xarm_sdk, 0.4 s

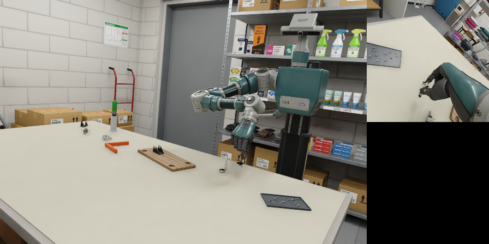R 463 -43 115, -2 1 -100, 100 9 -1, 0, tips 15 38 125, 16 60 125, 7 44 64, -10 42 57, -21 41 52. Base. Camera 1481 394 420, -79 -58 -18, -60 79 9
arm.set_servo_cartesian([462.6, -43.0, 115.2, -179.2, -0.7, 94.9])
arm.set_gripper_position(0)
arm.move_thumb(14.9, 37.7, 124.6)
arm.move_index(15.6, 59.8, 125.3)
arm.move_middle(6.8, 44.4, 64.2)
arm.move_ring(-10.0, 42.0, 57.5)
arm.move_little(-21.4, 41.1, 52.2)
base.move(0.0, 0.0, 0.0)

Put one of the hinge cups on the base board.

arm.set_servo_cartesian([487.4, -121.2, 118.0, -178.1, -4.0, 115.1])
arm.move_thumb(15.3, 44.6, 122.2)
arm.move_index(16.6, 52.7, 123.2)
arm.move_middle(6.7, 44.3, 64.9)
arm.move_ring(-10.1, 42.1, 57.2)
arm.move_little(-20.7, 41.1, 52.3)
